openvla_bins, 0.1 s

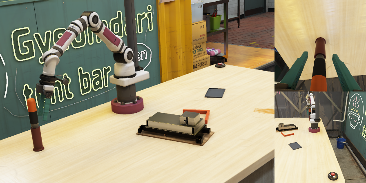R -401 101 1712, -18 97 18, 46 24 -86, 62. Camera 748, -7 -95 -31

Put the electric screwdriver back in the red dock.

132 128 129 128 128 128 197
